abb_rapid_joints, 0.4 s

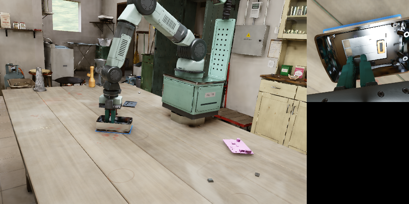R joints 2 55 0 109 0 16 -55, 447 -48 37, 0 0 -100, -80 61 0, 14. Camera 884 850 420, -58 -77 -27, -81 58 8
MoveAbsJ [1.9,54.8,-0.3,108.9,0.2,16.3,-55.0], vmax, fine, tool0;
g_MoveTo 13.9;

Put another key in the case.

MoveAbsJ [2.0,55.9,-0.3,108.6,0.1,15.5,-55.0], vmax, fine, tool0;
g_MoveTo 9.6;
